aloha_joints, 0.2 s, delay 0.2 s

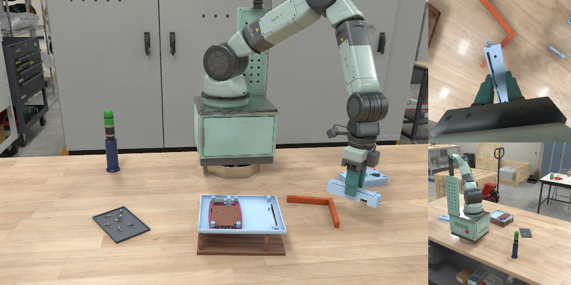R joints -56 52 -25 104 37 34 -34, 383 261 101, -1 0 -100, -66 75 0, 28. Camera 1257 -218 573, -93 11 -35, 11 99 1
[-0.972, 0.905, -0.440, 1.807, 0.647, 0.592, -0.596, 0.30]

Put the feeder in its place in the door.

[-0.885, 0.828, -0.395, 1.865, 0.537, 0.575, -0.910, 0.00]
